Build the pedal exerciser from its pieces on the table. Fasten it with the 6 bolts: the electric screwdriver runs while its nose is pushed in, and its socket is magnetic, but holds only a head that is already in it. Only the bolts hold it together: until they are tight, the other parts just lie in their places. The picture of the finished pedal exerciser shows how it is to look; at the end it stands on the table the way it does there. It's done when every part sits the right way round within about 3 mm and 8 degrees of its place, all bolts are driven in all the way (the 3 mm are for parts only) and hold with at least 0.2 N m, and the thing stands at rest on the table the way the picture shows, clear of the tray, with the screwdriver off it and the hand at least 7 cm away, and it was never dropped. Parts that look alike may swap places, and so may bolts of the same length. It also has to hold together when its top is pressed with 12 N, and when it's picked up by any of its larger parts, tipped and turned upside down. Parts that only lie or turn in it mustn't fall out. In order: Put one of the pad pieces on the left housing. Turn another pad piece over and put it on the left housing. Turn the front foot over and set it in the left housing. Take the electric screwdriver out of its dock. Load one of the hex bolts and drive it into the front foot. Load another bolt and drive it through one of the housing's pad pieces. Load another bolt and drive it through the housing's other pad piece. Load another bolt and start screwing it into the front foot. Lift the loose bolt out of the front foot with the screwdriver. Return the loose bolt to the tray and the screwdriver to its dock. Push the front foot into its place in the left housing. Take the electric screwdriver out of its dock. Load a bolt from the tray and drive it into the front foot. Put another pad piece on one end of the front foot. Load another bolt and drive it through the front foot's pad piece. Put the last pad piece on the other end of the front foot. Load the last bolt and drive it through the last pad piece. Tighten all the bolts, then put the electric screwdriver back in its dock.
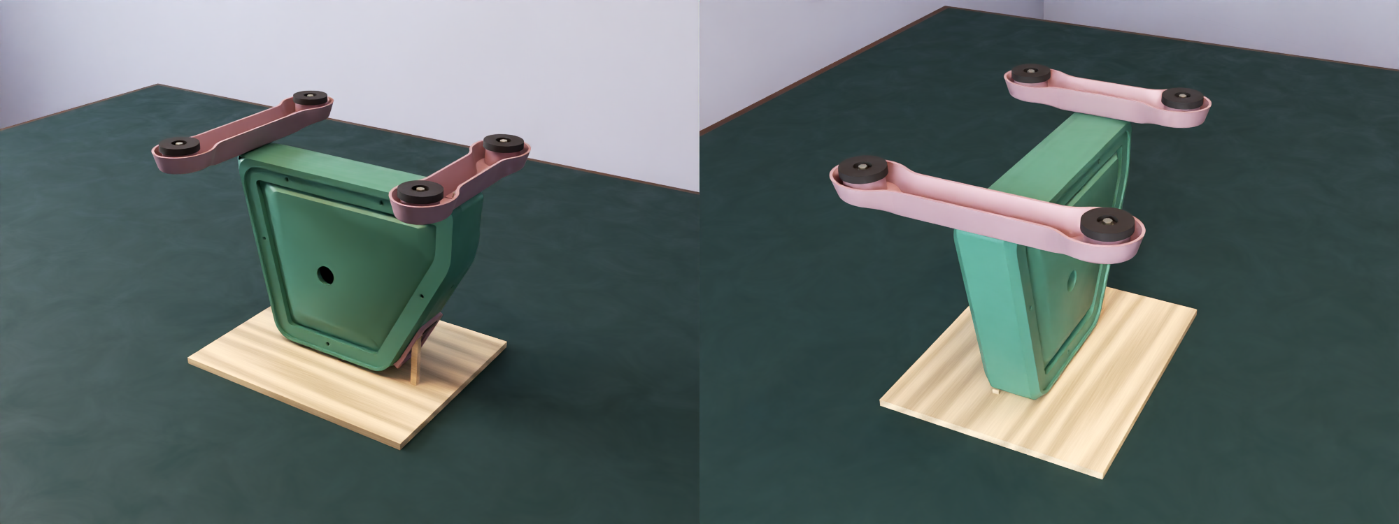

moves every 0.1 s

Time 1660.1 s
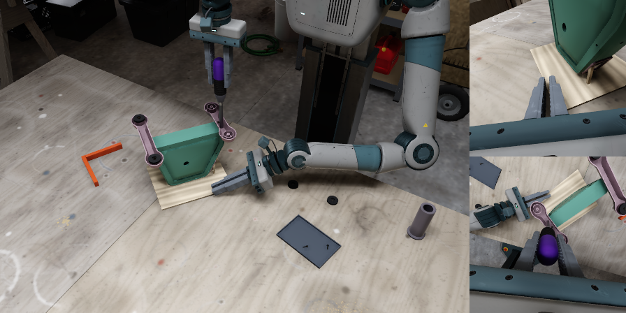C544 R492660487501600498408502538033e429597545 L486738463412546490488500599008e630707475

hold
hold
hold
hold
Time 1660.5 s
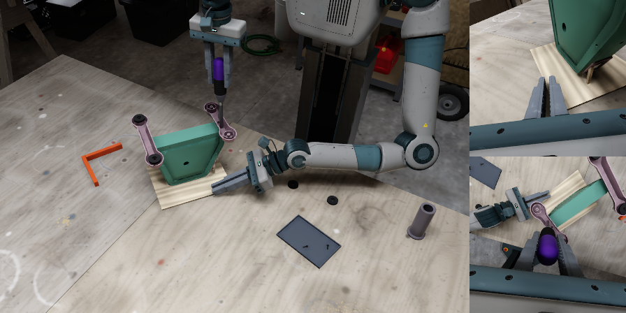C544 R492660487501600498408502538033e429597545 L486738463412546489488500599008e630707475

hold
hold
R499501500501500502500
R499501502498500502500
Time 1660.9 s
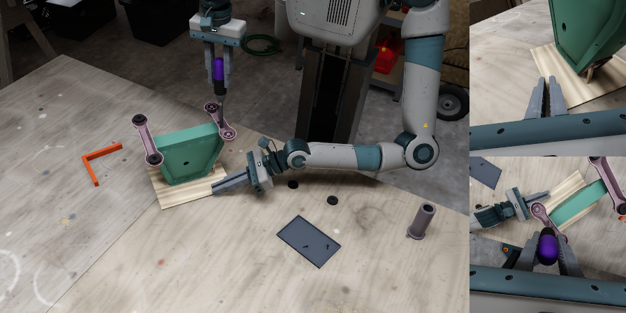C544 R492660487501600498408502538033e429597545 L486738463412546490488500599008e630707475

R499501504495500502500
R499501505495500502500
R499502506
R499505504
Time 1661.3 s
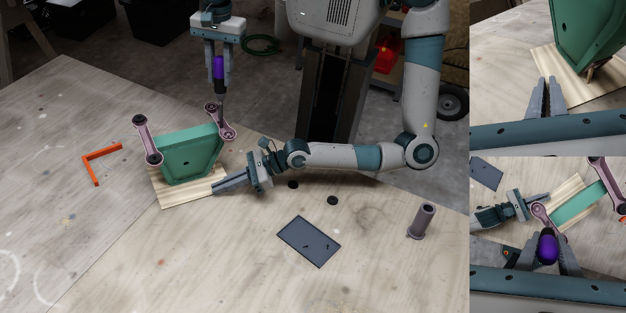C544 R492660489501600493408504538033e427597548 L486738463412546489488500599008e630707475

R499508503
R499510501
R499511500
hold
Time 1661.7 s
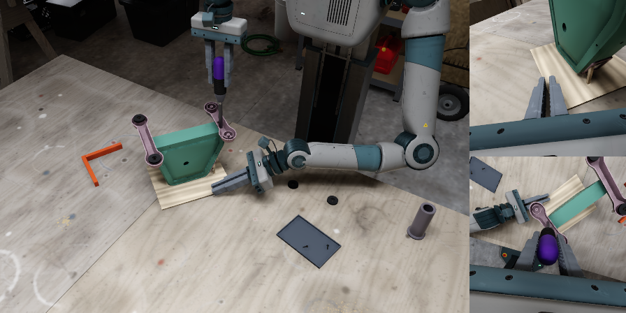C544 R492661489499600492408502538033e427598548 L486738463412546489488500599008e630707475

R499508500
hold
hold
R497508501
